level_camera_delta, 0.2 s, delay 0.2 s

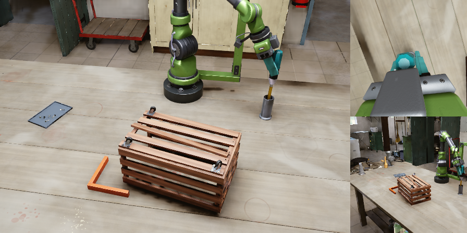R 345 594 1043, 46 87 -16, -32 -1 -95, 34. Camera 805, -1 61 79, 100 1 0

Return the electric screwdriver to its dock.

R499545500500500500490
